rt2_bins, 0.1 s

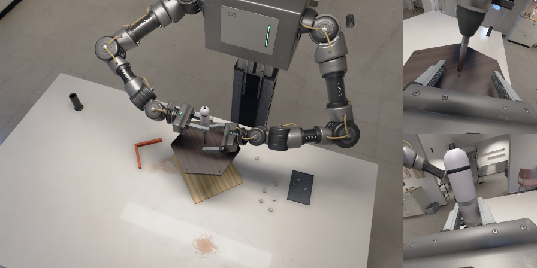R 456 -25 357, -9 100 0, 100 9 1, 34. L 437 -30 236, 17 -91 -38, -98 -18 0, 100. Base. Camera 1138 277 1402, -50 -24 -83, -40 92 -3

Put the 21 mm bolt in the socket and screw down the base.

0 127 128 127 128 128 128 255 128 128 128 128 128 128 22 128 128 128
